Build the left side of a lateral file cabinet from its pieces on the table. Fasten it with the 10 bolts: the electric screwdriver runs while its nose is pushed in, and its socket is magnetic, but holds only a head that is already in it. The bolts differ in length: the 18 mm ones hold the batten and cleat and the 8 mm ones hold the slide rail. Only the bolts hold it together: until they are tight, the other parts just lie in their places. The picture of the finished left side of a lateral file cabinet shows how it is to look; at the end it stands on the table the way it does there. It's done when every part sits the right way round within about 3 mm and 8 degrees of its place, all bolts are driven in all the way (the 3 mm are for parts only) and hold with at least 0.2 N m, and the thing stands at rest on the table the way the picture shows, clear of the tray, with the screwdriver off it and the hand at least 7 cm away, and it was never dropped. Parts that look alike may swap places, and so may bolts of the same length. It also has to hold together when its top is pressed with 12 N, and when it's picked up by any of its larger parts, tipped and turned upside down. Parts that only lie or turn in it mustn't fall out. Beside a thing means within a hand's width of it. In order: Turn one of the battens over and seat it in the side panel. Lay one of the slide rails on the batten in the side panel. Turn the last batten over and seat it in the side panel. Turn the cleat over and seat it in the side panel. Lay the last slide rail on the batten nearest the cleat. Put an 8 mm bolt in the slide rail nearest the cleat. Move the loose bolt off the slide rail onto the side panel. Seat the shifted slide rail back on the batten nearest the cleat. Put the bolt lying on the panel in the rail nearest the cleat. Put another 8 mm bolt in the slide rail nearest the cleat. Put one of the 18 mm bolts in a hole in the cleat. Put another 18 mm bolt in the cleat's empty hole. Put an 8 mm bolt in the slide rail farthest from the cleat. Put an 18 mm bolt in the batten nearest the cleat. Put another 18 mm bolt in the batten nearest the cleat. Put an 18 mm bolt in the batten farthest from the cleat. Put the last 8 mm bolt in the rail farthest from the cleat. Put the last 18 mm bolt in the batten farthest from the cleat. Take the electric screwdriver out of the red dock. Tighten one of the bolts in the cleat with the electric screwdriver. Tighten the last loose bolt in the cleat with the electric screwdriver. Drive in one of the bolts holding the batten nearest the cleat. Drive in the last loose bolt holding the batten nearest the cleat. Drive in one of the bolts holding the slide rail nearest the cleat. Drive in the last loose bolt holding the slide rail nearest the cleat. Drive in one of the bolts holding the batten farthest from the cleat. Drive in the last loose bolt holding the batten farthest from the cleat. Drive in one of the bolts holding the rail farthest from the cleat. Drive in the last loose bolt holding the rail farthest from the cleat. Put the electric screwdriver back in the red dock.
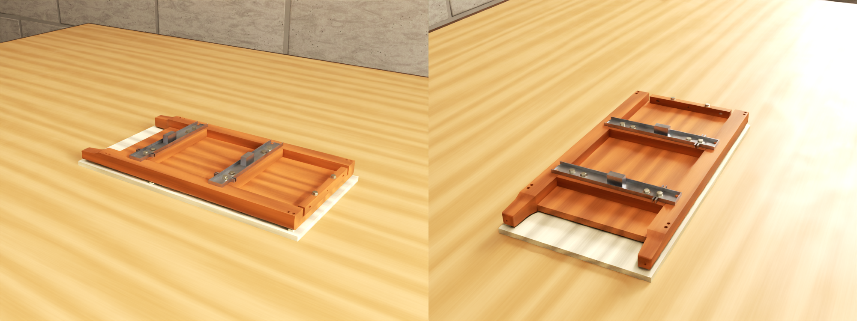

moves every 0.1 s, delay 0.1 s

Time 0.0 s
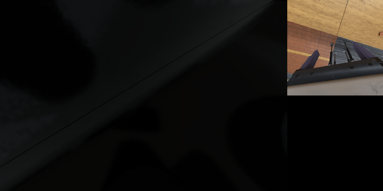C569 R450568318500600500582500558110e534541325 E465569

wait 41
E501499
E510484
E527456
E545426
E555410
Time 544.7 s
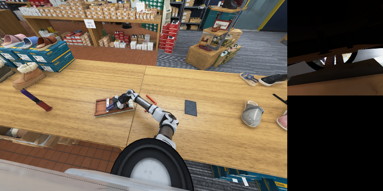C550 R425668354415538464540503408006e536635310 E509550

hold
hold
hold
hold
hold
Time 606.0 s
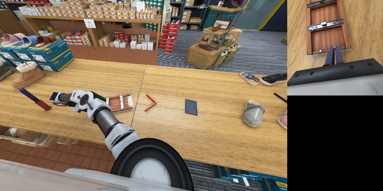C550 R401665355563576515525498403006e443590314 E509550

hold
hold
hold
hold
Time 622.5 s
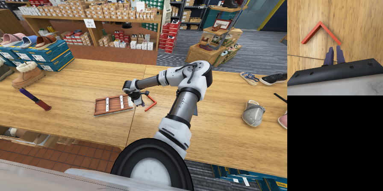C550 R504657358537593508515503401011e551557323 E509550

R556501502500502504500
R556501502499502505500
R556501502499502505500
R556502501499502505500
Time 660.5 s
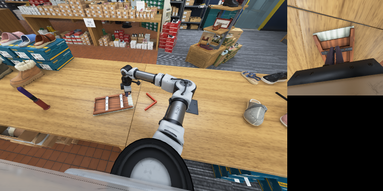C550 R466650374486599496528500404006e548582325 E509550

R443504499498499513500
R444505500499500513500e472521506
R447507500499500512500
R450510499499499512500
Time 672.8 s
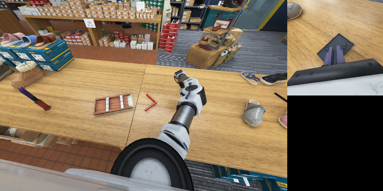C551 R599658366546565440422498437011e560586319 E509550

hold
hold
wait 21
R500506500
R500517500
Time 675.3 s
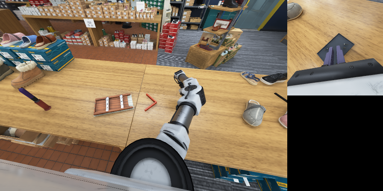C551 R599659366547565440422498437011e559587319 E509550

R500525500
R500527500
R500522500
R500514500
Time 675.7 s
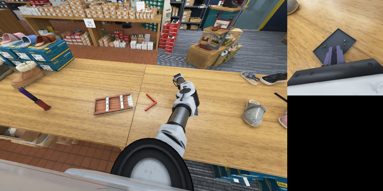C551 R599668366546565440422498438011e556593320 E509550

R500508500
R500505501
R500504501
hold
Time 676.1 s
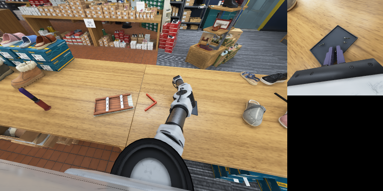C551 R599672366547565440422498437011e553597321 E509550

R500502500
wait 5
R500501500500500500489
hold
hold
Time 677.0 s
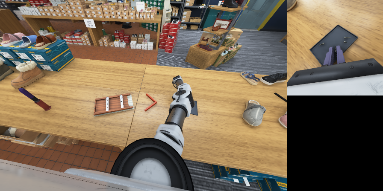C551 R599672366547565440422498437011e552598321 E509550

hold
hold
hold
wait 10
R500498499
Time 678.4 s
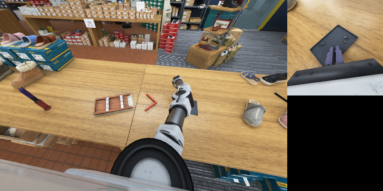C551 R599672366547564440422498437006e552598321 E509550

R499493499
R495484500502501499500
R488477500504502498500
R476472499506504496500
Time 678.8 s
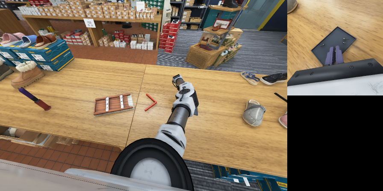C551 R598668366547565441422500438006e555594320 E509550

R466471498508506494500
R457475498511508492500
R453482497513510491500
R448490497515510491500
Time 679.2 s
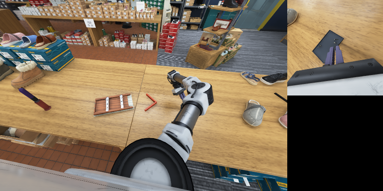C551 R583657365549569446418515446006e563580316 E509550

R445495498515511491500
R444497498515511492500
R444497498516511492500e492487506
R444498497516511492500e487482509
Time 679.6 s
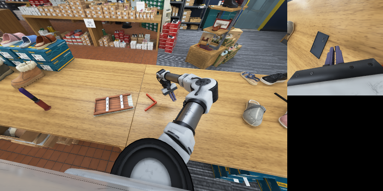C551 R561655364550574455414536464006e564574315 E509550

R444498497516512492500
R444497495516512493500
R444497494516512494500
R444497495516512494500
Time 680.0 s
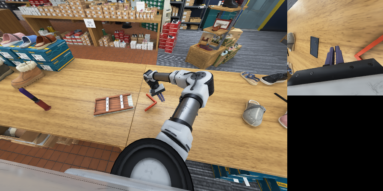C551 R538654362552578464415551488006e559569319 E509550

R445498497516513494500
R445499498516513494500
R445500498516513495500
R443502497516512495500
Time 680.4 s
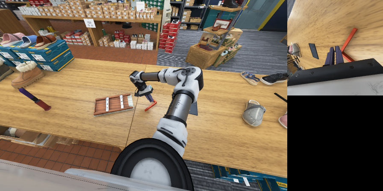C551 R518653360553580472419557512006e550567324 E509550

R443502496516512496500
R443502496516512496500
R443502497516513497500
R443503497517513497500
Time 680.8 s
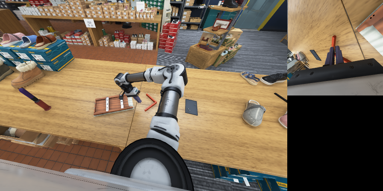C551 R495654359554583482427556538006e537568330 E509550

R443503497517513497500
R443502498517513498500
R444502498517513499500
R445503497517512499500
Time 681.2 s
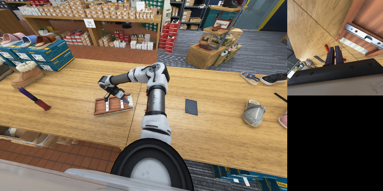C551 R472655357554584492438546563006e519570335 E509550

R445504496516512499500
R444504496516513500500
R444505496517513500500
R447508496516512500500
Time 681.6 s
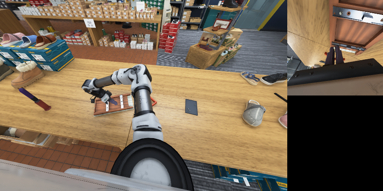C551 R446657355555584503454527584006e498573336 E509550

R452512496515510501500
R464515497511508501500
R476515498508505501500
R488512499504503501500
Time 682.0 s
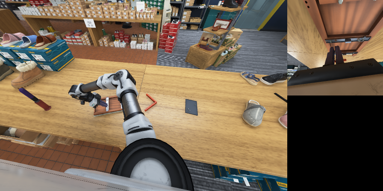C551 R430661353555583511465511593006e480577332 E509550

R496507500
R500503500
hold
R500501500
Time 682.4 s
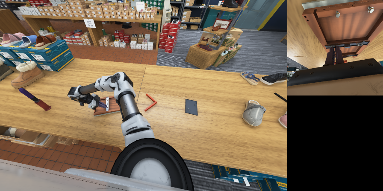C551 R426664353555583512467508594006e476580331 E509550

hold
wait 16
R500500501
hold
hold
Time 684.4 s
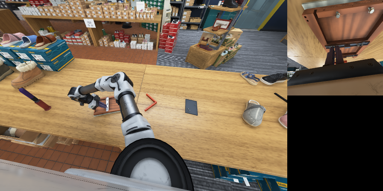C551 R426664353555583512467508594006e476580331 E509550

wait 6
R500501500
R500502500
R500503500
hold
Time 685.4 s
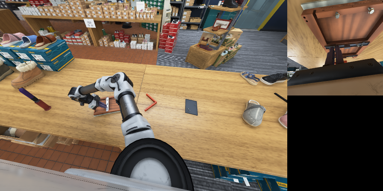C551 R426665353555583512467508594006e476580331 E509550

R500502500
R500502500
R500502500
R499501500
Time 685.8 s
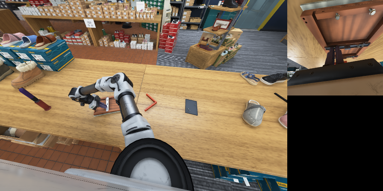C551 R427666354555583512467508594006e476581331 E509550

hold
hold
hold
R500500500
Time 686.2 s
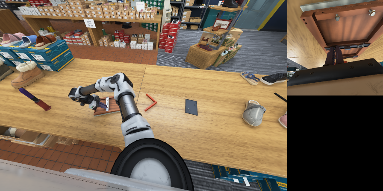C551 R426666354555583512467508594006e476581331 E509550

hold
hold
hold
hold
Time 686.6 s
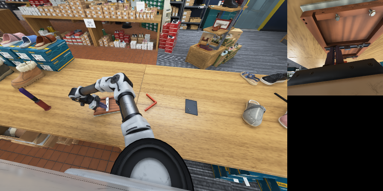C551 R426666353555583512467508594006e476581331 E509550

R500501500
hold
hold
R500500500500500500515
